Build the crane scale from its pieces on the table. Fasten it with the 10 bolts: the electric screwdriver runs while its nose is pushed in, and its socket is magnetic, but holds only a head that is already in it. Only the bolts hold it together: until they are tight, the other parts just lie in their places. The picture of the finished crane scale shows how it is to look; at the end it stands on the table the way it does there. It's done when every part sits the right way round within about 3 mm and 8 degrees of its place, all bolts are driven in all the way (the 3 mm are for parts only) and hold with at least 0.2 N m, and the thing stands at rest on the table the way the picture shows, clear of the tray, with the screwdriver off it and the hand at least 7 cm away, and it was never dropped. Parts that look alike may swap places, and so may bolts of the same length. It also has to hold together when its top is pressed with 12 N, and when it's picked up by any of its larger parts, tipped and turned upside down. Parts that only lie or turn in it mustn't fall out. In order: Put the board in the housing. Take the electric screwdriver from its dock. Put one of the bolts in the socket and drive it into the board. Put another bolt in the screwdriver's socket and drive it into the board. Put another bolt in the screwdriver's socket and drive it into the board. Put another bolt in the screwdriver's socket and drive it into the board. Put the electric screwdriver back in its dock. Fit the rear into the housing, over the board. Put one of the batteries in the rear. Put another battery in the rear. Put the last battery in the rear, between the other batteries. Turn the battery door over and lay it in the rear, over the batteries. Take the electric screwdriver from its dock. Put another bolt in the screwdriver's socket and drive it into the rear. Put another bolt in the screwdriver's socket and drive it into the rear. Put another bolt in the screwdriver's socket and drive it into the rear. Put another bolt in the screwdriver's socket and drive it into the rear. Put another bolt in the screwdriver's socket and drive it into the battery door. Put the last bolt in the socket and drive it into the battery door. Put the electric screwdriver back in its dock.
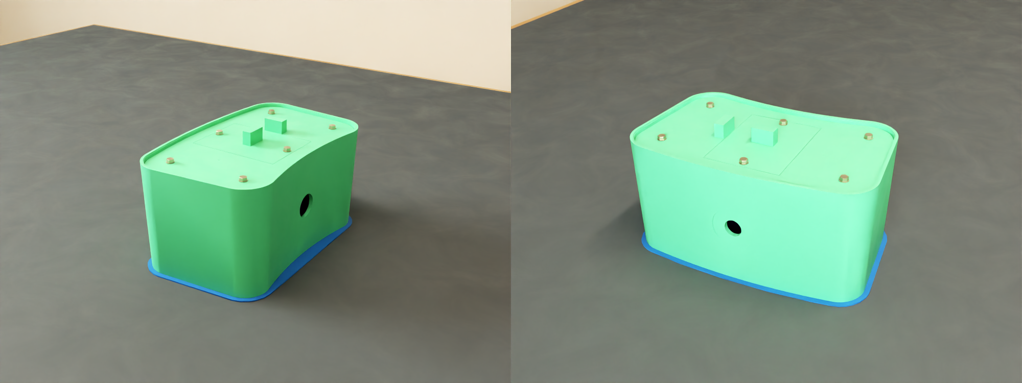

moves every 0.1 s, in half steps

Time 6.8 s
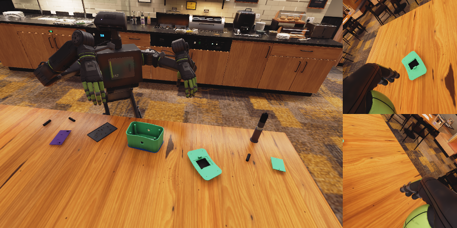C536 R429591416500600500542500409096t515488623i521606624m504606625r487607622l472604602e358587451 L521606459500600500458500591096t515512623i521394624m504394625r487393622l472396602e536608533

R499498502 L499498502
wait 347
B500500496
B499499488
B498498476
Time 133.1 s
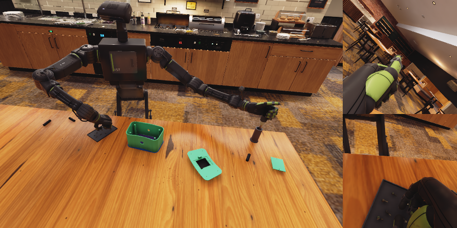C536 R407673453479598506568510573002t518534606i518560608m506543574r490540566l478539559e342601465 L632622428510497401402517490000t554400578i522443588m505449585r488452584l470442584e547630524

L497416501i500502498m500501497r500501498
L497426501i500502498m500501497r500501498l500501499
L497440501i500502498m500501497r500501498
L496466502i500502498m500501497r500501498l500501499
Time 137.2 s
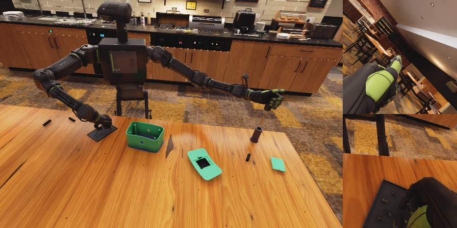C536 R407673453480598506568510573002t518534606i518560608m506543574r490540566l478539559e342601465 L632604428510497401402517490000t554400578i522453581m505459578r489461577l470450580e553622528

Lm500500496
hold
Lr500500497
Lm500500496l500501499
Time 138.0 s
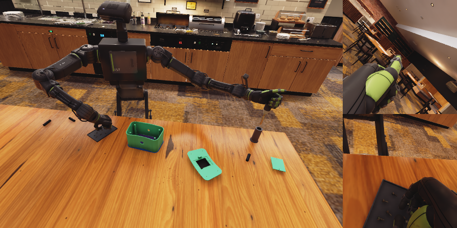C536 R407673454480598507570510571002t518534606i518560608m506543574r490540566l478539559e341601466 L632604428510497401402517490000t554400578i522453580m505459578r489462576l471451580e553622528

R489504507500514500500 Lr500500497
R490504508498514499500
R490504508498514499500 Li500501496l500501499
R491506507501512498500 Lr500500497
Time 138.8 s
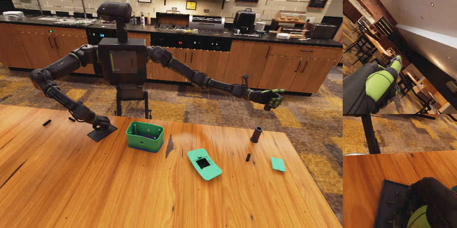C536 R405676455481598510579510560002t518534606i518560608m506543574r490540566l478539559e336603468 L632604428510497401402517490000t554400578i522454580m505460577r489462576l471452579e553622528

R498508503
R498506503 Lr500500497
R499506502
R500506500
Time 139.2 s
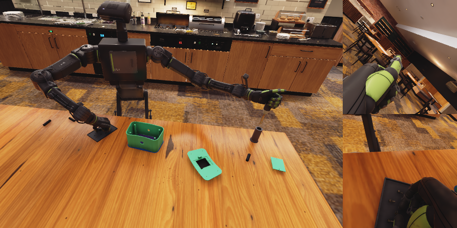C536 R405679455481598510579510560002t518534606i518560608m506543574r490540566l478539559e336604468 L632604428510497401402517490000t554400578i522454580m505460577r489463575l471452579e553622528

R500508500
R497498501
hold
hold
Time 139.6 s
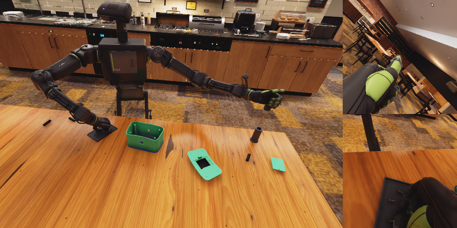C536 R405679455481598509579509561002t518534606i518559608m506543574r490540566l478539559e337604468 L632604428510497401402517490000t554400578i522454580m505460577r489463575l471452579e553622528

hold
hold
hold
hold
hold
hold
hold
Ri499501500
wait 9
Rt500505500i500496500
hold
Ri501495500
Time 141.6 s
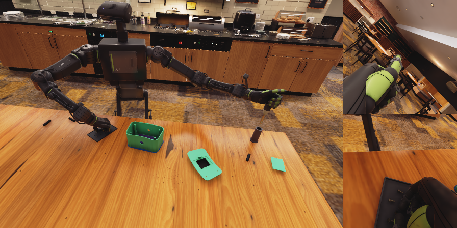C536 R405679455481598509579510560000t517536606i518558608m506543574r490540566l478539559e337604468 L632604428510497401402517490000t554400578i522454580m505460577r489463575l471452579e553622528

Ri501495500
Ri501495500
Rt500501500i500496500
Rt500503500
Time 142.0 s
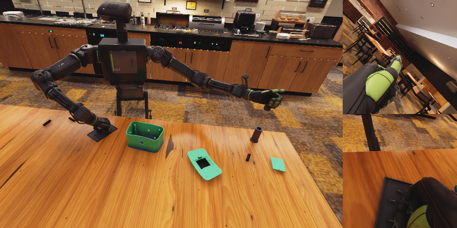C536 R405679455481598509579510560000t517539606i519553608m506543574r490540566l478539559e337604468 L632604428510497401402517490000t554400578i522454580m505460577r489463575l471452579e553622528

R499500502t500500499i500499499
R497502501t500501499m500500498r500500498l501500499
Rt500501499i500497499m500500497l501501498
Ri500498499r500500497
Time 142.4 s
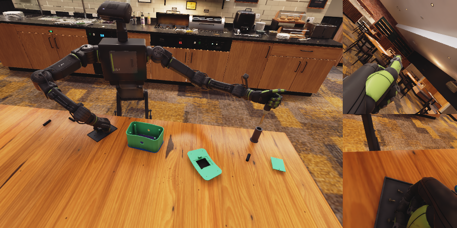C536 R405679455481598509579509561000t517539606i519552608m506543573r490540565l479539558e337604468 L632604428510497401402517490000t554400578i522454580m505460577r489463575l471452579e553622528

Rm500500498r500501498l500501498
Rl500500499
hold
hold
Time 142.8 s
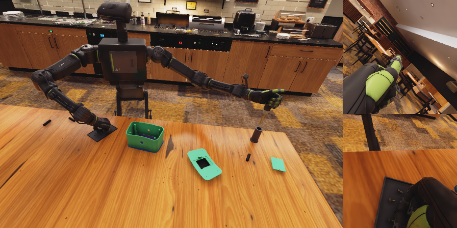C536 R405679455481598509579509561000t517539606i519552608m506543571r490541563l479540557e337604468 L632604428510497401402517490000t554400578i522454580m505460577r489463575l471452579e553622528

Rt500502499
hold
hold
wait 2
Ri500498500
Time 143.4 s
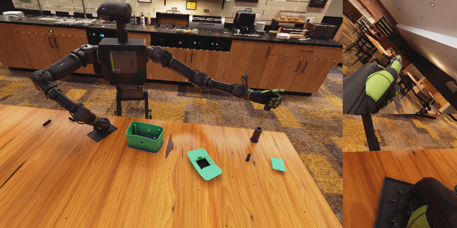C536 R405679455481598509579509560000t517539606i519552608m506543571r490541563l479540557e337604468 L632604428510497401402517490000t554400578i522454580m505460577r489463575l471452579e553622528

hold
hold
hold
hold
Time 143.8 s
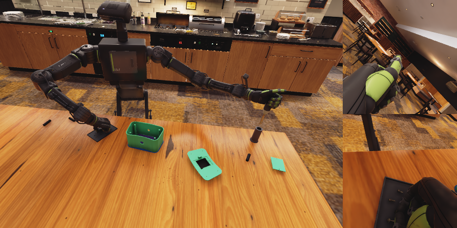C536 R405679455481598509579509560000t517539606i519552608m506543571r490541563l479540557e337604468 L632604428510497401402517490000t554400578i522454580m505460577r489463575l471452579e553622528

hold
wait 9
R496490502 L486494504500504500500
R496464500502504501500 L460492504497510501500
R497446494504510500500 L435488508496518500500
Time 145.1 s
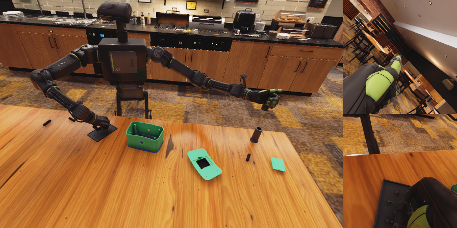C536 R404674455481598511580509559000t517539606i519552608m506543571r490541563l479540557e336603469 L627603428505495400401516495000t554400578i522454580m505460577r489463575l471452579e553623531

R499450486511518504500 L415484510493524500500
R502464478518524506500 L403482510491528499500
R502476473520528505500 L395484508491530499500
R500484472520530505500 L394484507493532500500
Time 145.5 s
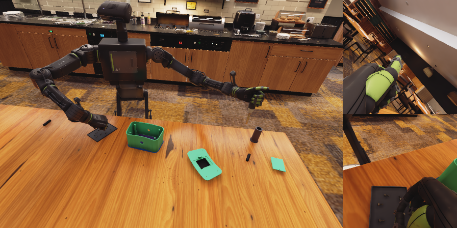C536 R405667450481594527590506543000t517539606i519552608m506543571r490541563l479540557e337601468 L605601430484488402402516514000t554400578i522454580m505460577r489463575l471452579e553628543

R498484476519528504500e511498493 L395484508493532500500r500500496
R497482477518528501500 L395482508491530499500
R498484476519528500500 L396484506491530499500
R499484474520528498500 L396482506491530499500
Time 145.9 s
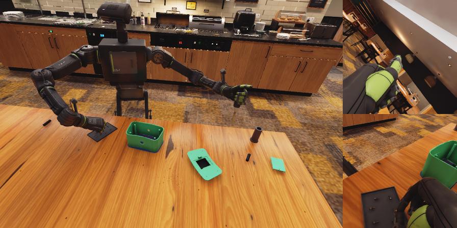C536 R405664445488589544597501523000t517539606i519552608m506543571r490541563l479540557e339602467 L582598432463482409408517534000t554400578i522455579m505460577r489463575l471452579e553630552

R498486476520528498500 L398484507490530501500
R497484477520528498500 L398484507490532501500
R497484477521528496500 L396484506491532499500
R495486476519528495500e505504499 L396486503491530499500
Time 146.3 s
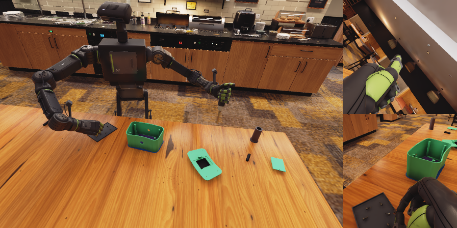C536 R405660440502580560600497502000t517539606i519552608m506543571r490541563l479540557e339604467 L558595433444475421417519553000t554400578i522455579m505460577r489463575l471452579e551631555

R496486475519528495500 L398488503491530499500m500500495e488514493
R496484475519528495500e501516503 L398486503491530499500l500501499
R496486479519528495500 L397486504491530499500e495510488
R494484478519528495500e495526509 L395482508491530499500
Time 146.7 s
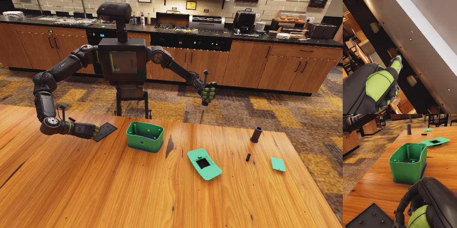C536 R406657434518570569598495479000t517539606i519552608m506543571r490541563l479540557e339606467 L535592434428469438431523569000t554400578i522455579m505461576r489463575l471453579e549635553

R494482478519528495500 L398482507491528499500i500500496l500501498
R493486480522528494500e496530511 L400486504491528499500
R497484477520528493500 L398484503489530498500
R497486477518528492500e495524513 L397486502492530498500i500500496
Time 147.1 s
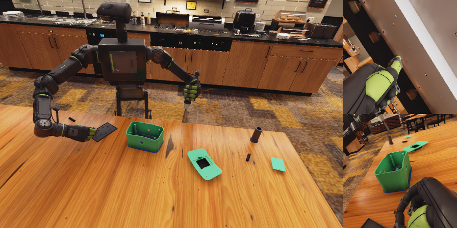C536 R406653429537558573591495458000t517539606i519552608m506543571r490541563l479540557e338612470 L513590435416465458448528580000t554400578i522455579m505461576r489463575l471453578e547637547

R496484479518528492500e491526515 L397484504491528499500
R496484479518530492500 L396482506491528499500
R498486480518530492500e488524516 L396482506491530499500m500499495r500500497
R498484480518528490500 L396482506491530499500i500500496
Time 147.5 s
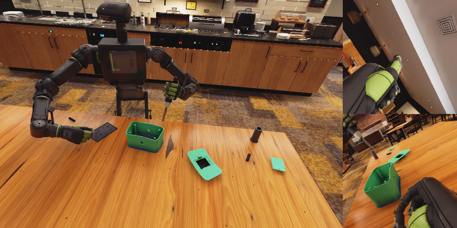C536 R406650424556545570579498439000t517539606i519552608m506543571r490541563l479540557e336617473 L489586437410462480466534588000t554400578i522455579m505461576r489464575l471453578e544639537

R498486480518528490500e489528519 L397486504491528499500
R500486481516528489500 L397486504489528498500r500500496
R498486485514528488500e485530526 L396484506491528499500
R498484485513530487500 L396484506491528499500i500500496
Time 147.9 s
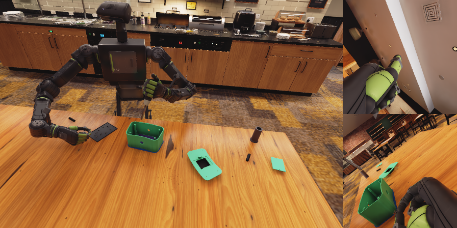C536 R406646419573531560564500423000t517539606i519552608m506543571r490541563l479540557e332623478 L466583439408461503486540591000t554400578i522455579m505461576r489464574l471453578e539641523

R498486485514530485500e486526527 L397486504492528498500m500499495
R498486485513524487500 L397486504489528498500
L398486503489528498500
R500496500501504498500 L396486503491528499500i500500496
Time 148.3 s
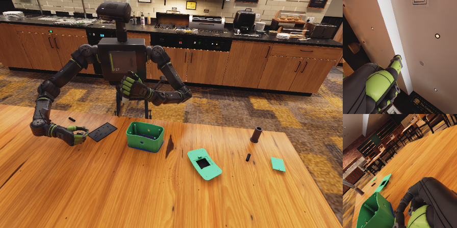C536 R406644416583521551552501415000t517539606i519552608m506543571r490541563l479540557e330626482 L444581441411462526506547588000t554400578i522456579m505462576r489464574l471454578e529640508

L395484505491528499500
R501498503 L401486506491526499500m500499495
L420488506492522498500e440488448
L446490505494516499500
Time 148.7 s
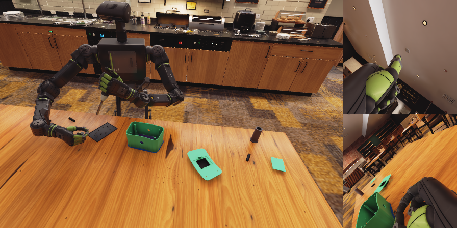C536 R406645416583521551552501415000t517539606i519552608m506543571r490541563l479540557e330627483 L424579442418464545523552583000t554400578i522456578m505462576r489464574l471454578e515638494

L476494505i500500496
hold
L503496502
Ri500498498
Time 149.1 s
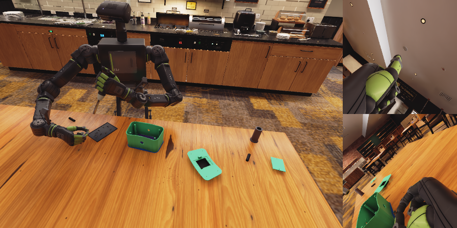C536 R406644416583521551552501415000t517539606i519552608m506543571r490541563l479540557e330627483 L422579442419464546524552582000t554400578i522456578m505462575r489464574l471454578e512637492

L502496501498500499500m500499495l500501498
hold
hold
Ri500498499
Li500500496
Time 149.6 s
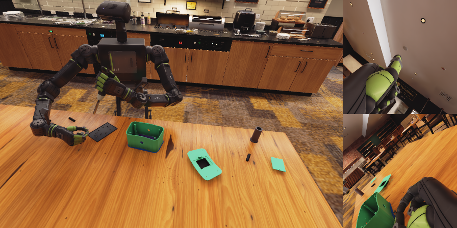C536 R406644416583521551552501415000t517539606i519552608m506543571r490541563l479540557e330627483 L422579442419464546524552582000t554400578i522456578m505462575r489465574l471454578e512637492

Lm500499495
hold
L502498504497500501500r500500496
hold
